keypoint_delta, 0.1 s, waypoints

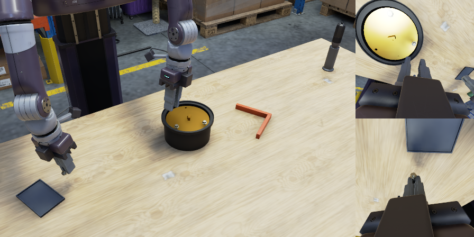R -299 682 655, 14 99 9, -89 9 44, 5. L -17 604 839, -14 99 -10, -55 -16 -82, 21. Base. Camera 1517, 0 62 79, 100 0 0

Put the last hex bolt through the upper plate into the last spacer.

R510496513504497509510498499 L501498504492497498493500496 B500499500
